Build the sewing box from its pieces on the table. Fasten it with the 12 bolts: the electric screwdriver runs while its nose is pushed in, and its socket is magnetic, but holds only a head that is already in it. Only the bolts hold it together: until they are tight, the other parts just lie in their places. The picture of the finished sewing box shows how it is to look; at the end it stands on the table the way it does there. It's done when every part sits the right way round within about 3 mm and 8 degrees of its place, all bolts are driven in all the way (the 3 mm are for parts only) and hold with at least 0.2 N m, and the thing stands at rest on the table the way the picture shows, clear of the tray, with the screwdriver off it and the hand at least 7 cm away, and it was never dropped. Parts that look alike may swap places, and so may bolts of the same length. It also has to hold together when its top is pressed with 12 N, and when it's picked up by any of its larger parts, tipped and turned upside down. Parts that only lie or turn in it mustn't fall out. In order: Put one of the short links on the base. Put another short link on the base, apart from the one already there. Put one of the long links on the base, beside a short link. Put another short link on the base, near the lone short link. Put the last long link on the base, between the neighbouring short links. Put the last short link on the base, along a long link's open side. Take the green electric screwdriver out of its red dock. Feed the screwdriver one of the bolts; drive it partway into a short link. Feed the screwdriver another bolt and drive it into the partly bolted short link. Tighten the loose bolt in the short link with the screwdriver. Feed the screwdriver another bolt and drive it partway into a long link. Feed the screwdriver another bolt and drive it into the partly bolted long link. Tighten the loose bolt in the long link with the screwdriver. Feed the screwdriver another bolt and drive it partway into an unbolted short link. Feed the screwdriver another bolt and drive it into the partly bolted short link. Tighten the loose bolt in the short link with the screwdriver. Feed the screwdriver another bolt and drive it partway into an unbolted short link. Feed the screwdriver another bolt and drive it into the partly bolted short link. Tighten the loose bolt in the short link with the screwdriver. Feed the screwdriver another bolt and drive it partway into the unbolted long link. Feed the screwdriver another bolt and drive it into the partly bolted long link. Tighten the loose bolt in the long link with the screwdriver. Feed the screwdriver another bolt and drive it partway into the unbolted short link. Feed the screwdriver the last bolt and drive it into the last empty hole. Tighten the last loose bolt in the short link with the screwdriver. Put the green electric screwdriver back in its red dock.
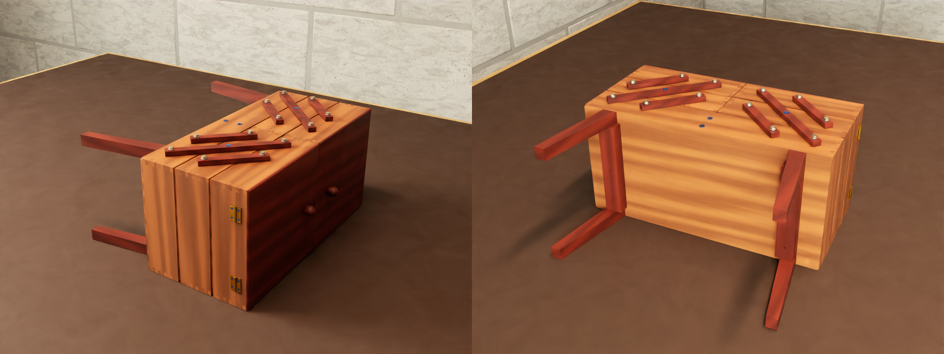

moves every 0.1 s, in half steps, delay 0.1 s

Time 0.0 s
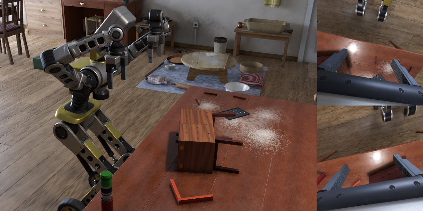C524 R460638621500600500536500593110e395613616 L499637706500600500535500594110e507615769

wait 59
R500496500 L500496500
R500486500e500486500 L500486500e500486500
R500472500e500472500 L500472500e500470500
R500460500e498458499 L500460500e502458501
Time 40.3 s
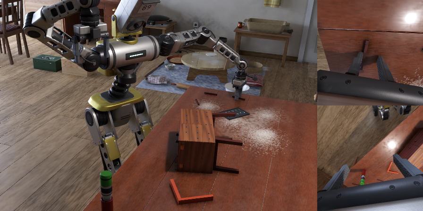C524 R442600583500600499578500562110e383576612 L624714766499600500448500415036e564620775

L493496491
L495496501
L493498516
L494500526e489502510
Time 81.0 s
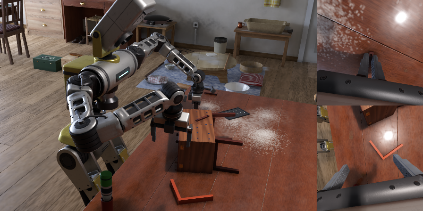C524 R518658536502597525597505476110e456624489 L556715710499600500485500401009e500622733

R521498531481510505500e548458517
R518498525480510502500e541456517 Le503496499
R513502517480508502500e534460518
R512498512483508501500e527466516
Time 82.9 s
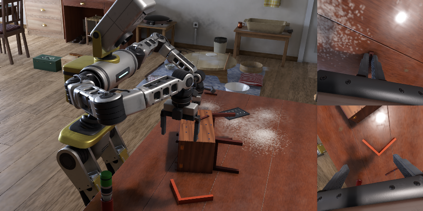C524 R524657543501600502593500463110e468610495 L556715710499600500485500401009e499622733

R510486522538500483460 L498464480500514500500
R513482533553500478460 L494450464500528500500
R514478539561500476460 L490442447500542500500
R516474540564500475462e443540478 L488440437500552500500
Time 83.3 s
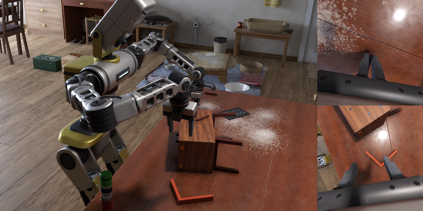C524 R526654549513594533593500463049e459617490 L555707704499600500470499405009e497620734

R517472538565500473500 L489438436500556500500
R516470535565500473500 L491434434499556502500
R513468533563500472500 L491430429501558503500
R511468532562500474500 L492428428502558501500
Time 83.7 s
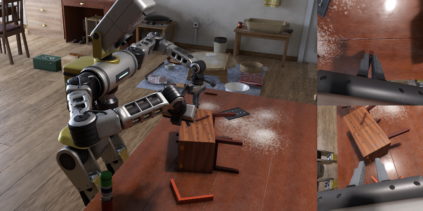C524 R529648557529564571593500463026e448627487 L553693690499600500434499425009e499621733

R512466530562500474500 L492430428500558500500
R513466529561500476500 L495434427497556501500
R513468529555500477500 L495438427496554500500
R513474529546500481500e506552513 L496440421489550498500
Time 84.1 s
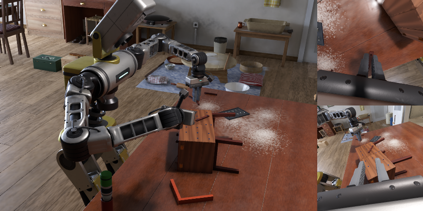C524 R532641564537521591593500463026e445639488 L551678674500600500409500459009e507622730

R514484532530500488500 L495442411479542497500
R511492532515500495500 L493446403468534495500
R508498526 L490450399459530494500
R504500516 L487450397453524497500
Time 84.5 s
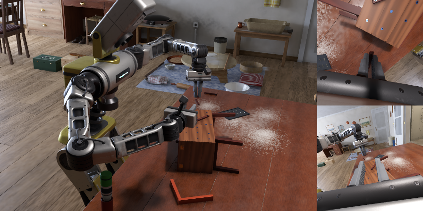C524 R534638570538500593593500462026e448645490 L550665655501598482401499489009e514623726

L484450397447520499500
L483448396443518501500
L480448397442518503500
L480450400443518506500e512500491
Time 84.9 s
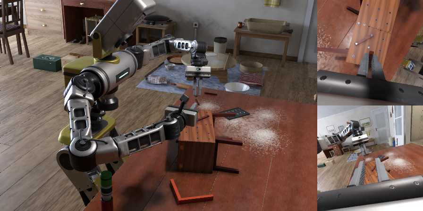C524 R535638572537501593593500463026e449645490 L547654632496584447400499505009e517623724

L482452401442516507500
L485452400443516510500
L483450399443518510500
L485446400443518513500
